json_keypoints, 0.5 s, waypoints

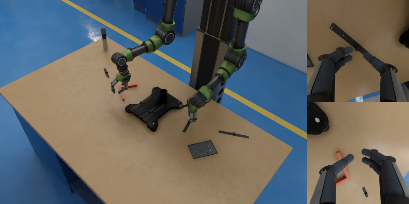R 503 -297 103, 40 -18 -90, 71 -56 43, 18, tips 0 -18 145, 12 17 146, -12 17 146. L 304 164 49, -1 0 -100, -61 -79 0, 25, tips 0 22 146, 12 -20 147, -12 -20 146. Base. Camera 1302 764 1330, -52 -48 -71, -69 72 2
{"right": {"points": [454.7, -275.1, 210.3, 489.0, -286.5, 94.3, 516.2, -307.7, 110.7], "thumb": [0.0, -18.4, 145.1], "index": [11.5, 17.2, 146.3], "middle": [-11.5, 16.6, 146.4]}, "left": {"points": [304.3, 163.8, 169.0, 290.0, 145.9, 49.1, 317.4, 181.3, 48.9], "thumb": [0.0, 21.7, 145.7], "index": [11.5, -20.2, 146.5], "middle": [-11.5, -20.2, 146.3]}, "base": [0.0, 0.0, 0.000]}

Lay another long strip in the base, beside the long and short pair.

{"right": {"points": [454.8, -275.1, 210.3, 488.8, -286.3, 94.1, 516.5, -308.0, 110.8], "thumb": [0.0, -18.4, 145.0], "index": [11.5, 18.1, 146.3], "middle": [-11.5, 16.4, 146.3]}, "left": {"points": [303.2, 164.2, 159.1, 296.5, 156.1, 39.2, 308.7, 171.9, 39.1], "thumb": [0.0, 2.6, 138.1], "index": [11.5, -5.4, 141.7], "middle": [-11.5, -6.3, 142.0]}, "base": [0.1, 0.1, 0.000]}
